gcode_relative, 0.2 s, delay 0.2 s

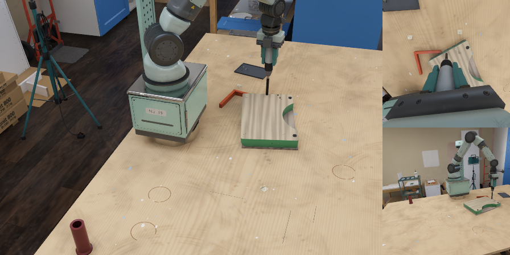R 298 290 957, 1 3 -100, 100 -9 0, 32. Camera 557 -1236 1749, -30 76 -58, 94 34 -5

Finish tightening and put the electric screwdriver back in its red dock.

G91 G1 X0.4 Y0.1 Z-0.3 A0.0 B0.0 C0.0 S0.0
